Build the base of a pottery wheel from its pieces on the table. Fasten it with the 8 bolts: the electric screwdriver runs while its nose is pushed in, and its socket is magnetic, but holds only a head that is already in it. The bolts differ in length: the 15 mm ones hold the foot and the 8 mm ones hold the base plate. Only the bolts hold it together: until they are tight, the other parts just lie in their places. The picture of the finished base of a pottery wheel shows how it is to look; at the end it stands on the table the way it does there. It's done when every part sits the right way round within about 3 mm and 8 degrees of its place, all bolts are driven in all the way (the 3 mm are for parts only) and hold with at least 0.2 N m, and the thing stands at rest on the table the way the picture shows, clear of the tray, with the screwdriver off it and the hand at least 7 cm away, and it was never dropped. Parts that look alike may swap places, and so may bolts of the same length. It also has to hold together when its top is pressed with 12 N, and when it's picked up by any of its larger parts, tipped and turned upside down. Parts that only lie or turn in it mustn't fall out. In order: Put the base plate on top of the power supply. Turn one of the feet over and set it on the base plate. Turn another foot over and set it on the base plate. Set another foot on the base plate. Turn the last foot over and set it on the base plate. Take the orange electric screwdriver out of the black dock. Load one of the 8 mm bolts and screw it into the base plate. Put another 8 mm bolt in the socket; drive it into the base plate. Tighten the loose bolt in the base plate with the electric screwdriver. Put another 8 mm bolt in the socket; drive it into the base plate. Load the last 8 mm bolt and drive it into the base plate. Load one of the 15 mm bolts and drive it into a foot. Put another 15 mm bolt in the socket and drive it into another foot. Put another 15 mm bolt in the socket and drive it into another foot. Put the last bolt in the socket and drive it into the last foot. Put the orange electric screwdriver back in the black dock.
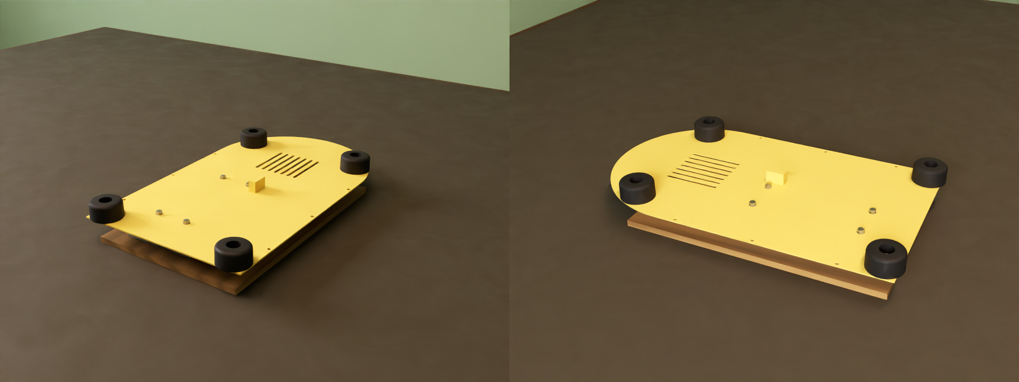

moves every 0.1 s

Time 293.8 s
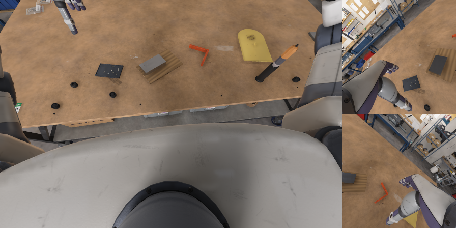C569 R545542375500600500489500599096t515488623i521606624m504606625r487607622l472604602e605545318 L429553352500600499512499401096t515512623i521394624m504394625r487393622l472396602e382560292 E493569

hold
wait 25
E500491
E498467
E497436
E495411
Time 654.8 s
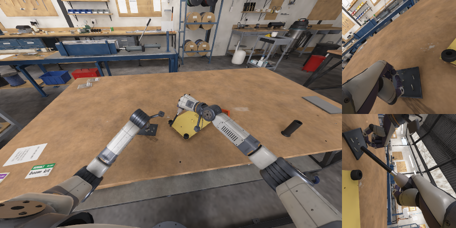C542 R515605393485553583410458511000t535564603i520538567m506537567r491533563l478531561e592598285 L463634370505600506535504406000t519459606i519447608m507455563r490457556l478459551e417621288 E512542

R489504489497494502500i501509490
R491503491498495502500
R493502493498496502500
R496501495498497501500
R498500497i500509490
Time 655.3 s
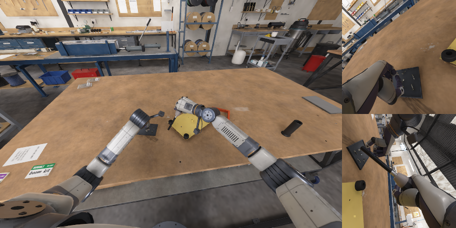C542 R511607388477556580411455505000t535564603i520538567m505537567r491533563l478531561e592599285 L463634370505600506535504406000t519459606i519447608m507455563r490457556l478459551e417621288 E512542

hold
hold
Lt500496497
Rl501509486
hold
hold
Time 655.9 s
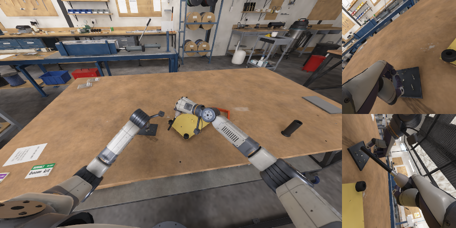C542 R511607388477556580411455505000t535564603i520538567m505537568r491533563l479531561e592599285 L463634370505600506535504406000t519459606i519447607m507455563r490457556l478459551e417621288 E512542

Ri501509490
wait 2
Rl500508486
hold
L500500499500502500500
L501500497500506501500
L502499495499512502500
Ri502509491 L504499493499517503500
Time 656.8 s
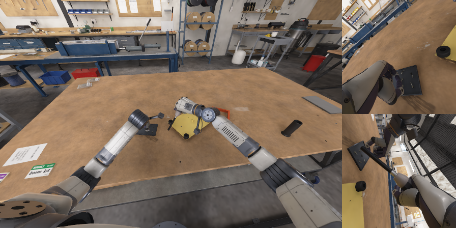C542 R511607388477556580411455505000t535564603i520538567m505537567r491533563l478531561e592599285 L463634369504600505524504403000t519459606i519447607m507455563r490457556l478459551e415621287 E512542

L505500490498522504500t499496497
L506501488498526505500
L506501487497529505500
L506501487497529505500
Ri501509490r499511489 L506501487497529505500t500496498
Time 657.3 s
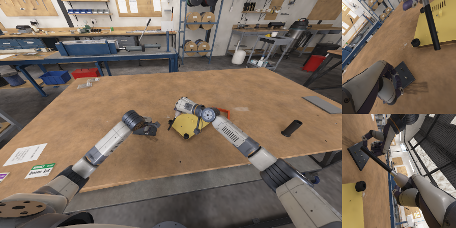C542 R511607388477556580411455505000t535564603i520538568m505537568r491533563l478531561e592599285 L466635363497600501483500402000t518460606i519447607m507455563r490457556l478459551e406616286 E512542

L506500487498529505500
L506501487497529505500
L506501487497529505500
L506501487497529505500
L506501486498529506500
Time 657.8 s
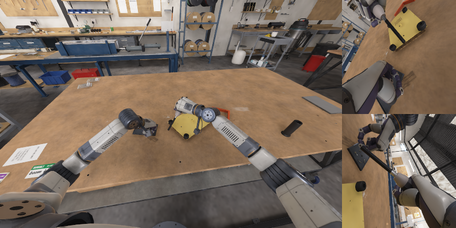C542 R511607388477556580411455505000t535564603i520538568m505537567r491533563l478531561e592599285 L469635356487599500433491426000t518460606i519447607m507455563r490457556l478459551e399610288 E512542

R500499499 L506500486499528505500
L506501486500528503500
Ri500509490 L505501486502528501500
L505501485504528499500
R497502497 L505501484506528497500
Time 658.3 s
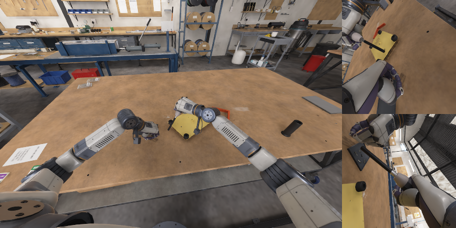C542 R511607388477556580411455505000t535564603i520538568m505537568r491533563l478531561e592599285 L472635349486598511407491466000t518460606i519447607m507455563r490457556l478459551e394605288 E512542

R494505493 L504501484508528495500
R491508489i501509490 L504501484508528494500
R489510487 L503501484509528494500
R488512485 L503502485509527494500
R486513484 L504502485509528494500
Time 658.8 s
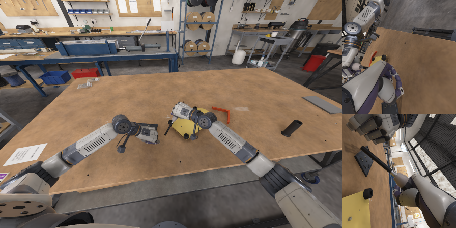C542 R506612382477556580411455505000t535564603i520538568m505537568r491533563l478531561e591603282 L474636342506596529401502512000t518459606i519447607m507455563r490457556l478459551e387602283 E512542

R485513483 L504502485508528495500
R484514482l500508487 L504502485508528495500
R485514482 L503503486508527495500
R486513483r499510489 L503504488508526495500
R488513485 L502508489507523495500
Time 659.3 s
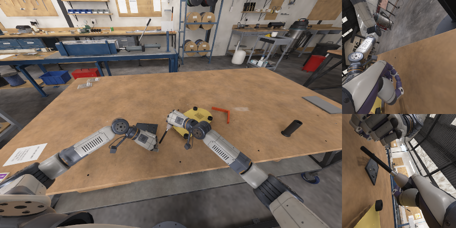C542 R499618374477556580411455505000t535564603i520538568m505537568r491533563l478531561e587611277 L477637336527590534415505552000t518459606i519447607m507455563r490457556l478459551e385601281 E512542

R488512486 L502512491506518496500
R490510488 L501514494504512498500
R492507490 L501514497502507499500
R494505493i502509490 L501511499
R495505495 L501508500
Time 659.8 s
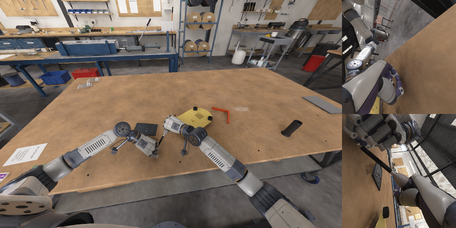C542 R494623369477556580411455505000t535564603i520538568m505537568r491533563l478531561e584617272 L478643334537587533427505568000t518459606i519447607m507455563r490457556l478459551e387604280 E512542

R496504496
R497502497i501509490
R499500498 L499499499
hold
hold
L500500500
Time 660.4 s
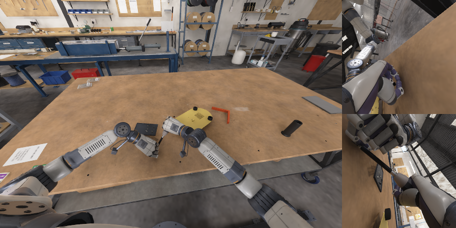C542 R493624368476556580411455505000t535564603i520538568m505537568r491533563l478531561e583618271 L478644334537587533427505568000t518459606i519447607m507455563r490457556l478459551e387604280 E512542

hold
hold
hold
Lt501495497
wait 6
Ri500509490
hold
hold
R499500499r498510489
R499501499i501509490
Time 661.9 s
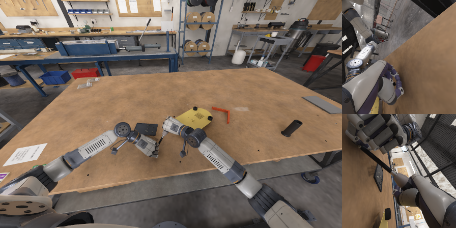C542 R493624368476556580411455505000t535564603i520538568m505537568r491533563l478531561e583618271 L478644334537587533427505568000t518459606i519447607m507455563r490457556l478459551e387604280 E512542

R499501499
R499501499
R498502498
R498504496l500508486
R497505496r499510489
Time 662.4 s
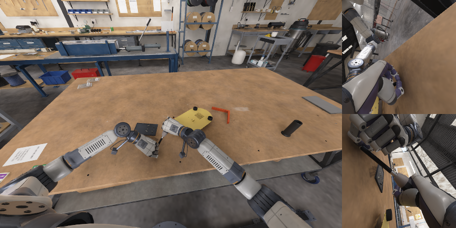C542 R492625367476556580411455505000t535564603i520538568m505537568r490533563l478531561e582618271 L478644333537587533427505568000t518459606i519447607m507455563r490457556l478459551e387604280 E512542

R496506495
R495506496
R496506496
Li501503499
R498504497i502509490
